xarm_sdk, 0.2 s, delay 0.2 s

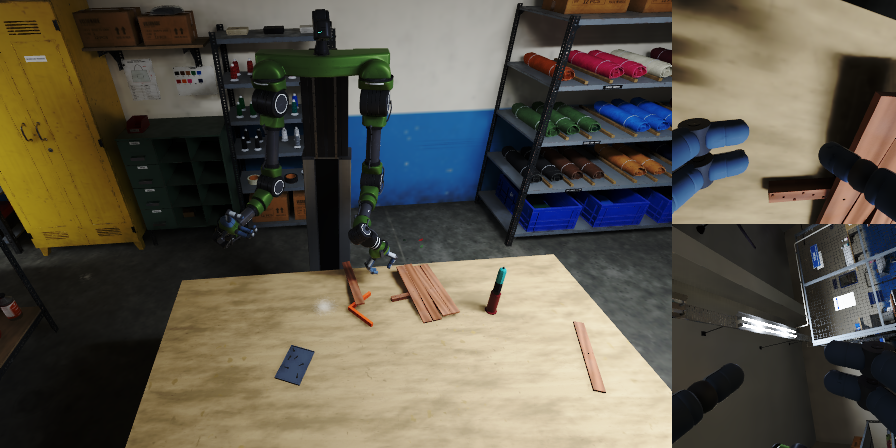R 527 -265 1160, 44 82 38, -11 47 -88, 54, tips 0 -36 134, 12 35 135, -12 35 135. L 408 267 829, 4 17 -98, -28 95 15, 45, tips 0 32 130, 12 -31 131, -12 -31 131. Base. Camera 1737 120 2000, -82 -4 -57, -3 100 -1
right.set_servo_cartesian([526.6, -264.6, 1160.0, -66.8, 17.2, -20.9])
right.set_gripper_position(361)
right.move_thumb(0.0, -36.0, 133.8)
right.move_index(11.5, 34.8, 134.6)
right.move_middle(-11.5, 34.5, 135.1)
left.set_servo_cartesian([408.3, 266.8, 829.2, 171.1, 4.7, -164.5])
left.set_gripper_position(303)
left.move_thumb(0.0, 31.5, 130.0)
left.move_index(11.5, -30.6, 131.0)
left.move_middle(-11.5, -30.6, 131.1)
base.move(0.0, 0.0, 0.0)

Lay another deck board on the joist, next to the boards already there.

right.set_servo_cartesian([525.5, -263.7, 1160.3, -66.8, 17.2, -20.8])
right.set_gripper_position(364)
right.move_thumb(0.0, -36.2, 133.9)
right.move_index(11.5, 34.6, 134.8)
right.move_middle(-11.5, 35.4, 135.4)
left.set_servo_cartesian([407.5, 267.3, 829.3, 171.1, 4.7, -164.5])
left.set_gripper_position(305)
left.move_thumb(0.0, 31.6, 130.0)
left.move_index(11.5, -30.1, 130.9)
left.move_middle(-11.5, -30.1, 131.0)
base.move(10.5, -91.4, -2.1)
